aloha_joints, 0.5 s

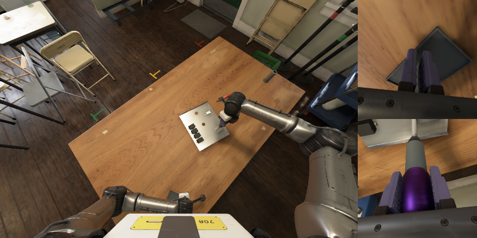R joints 59 48 -83 100 72 -89 24, 453 -275 230, -20 -10 -97, 47 -88 -1, 36. L joints 5 14 -98 105 2 -88 14, 27 -37 49, 1 -5 -100, -99 -12 0, 7. Torso joints 520. Base. Head 0 69. Camera 216 0 883, 36 0 -93, 0 -100 0
[0.083, 0.247, -1.704, 1.840, 0.039, -1.531, 0.247, 0.08, 1.022, 0.842, -1.442, 1.753, 1.248, -1.558, 0.425, 0.38, 0.520, 0.000, 0.000, 0.000, 0.002, 1.200]

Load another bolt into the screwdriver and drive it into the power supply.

[0.084, 0.247, -1.703, 1.839, 0.039, -1.531, 0.247, 0.09, 1.001, 0.823, -1.452, 1.712, 1.224, -1.536, 0.407, 0.00, 0.520, 0.000, 0.000, 0.000, 0.003, 1.200]
